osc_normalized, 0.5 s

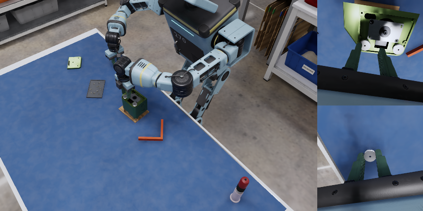R 356 -371 42, 0 0 -100, 100 0 0, 23. L 510 -19 166, 0 0 -100, -2 100 0, 34. Base. Camera 1017 871 1329, -40 -48 -78, -78 63 1

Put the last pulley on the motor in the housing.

[0.138, 0.397, 0.453, 0.060, 0.017, 0.146, 0.99, -0.089, 0.602, 0.208, 0.007, -0.001, 0.354, 0.30, 0.000, 0.000, 0.000]
